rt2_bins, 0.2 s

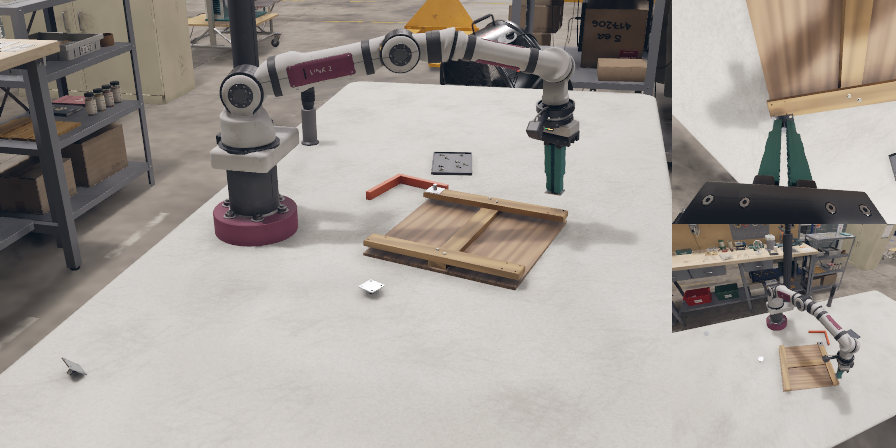R 573 164 844, 6 12 -99, -89 46 0, 7. Camera 624 -1317 1419, -30 86 -41, 95 31 -4

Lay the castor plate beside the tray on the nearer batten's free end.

0 132 123 126 129 129 127 255
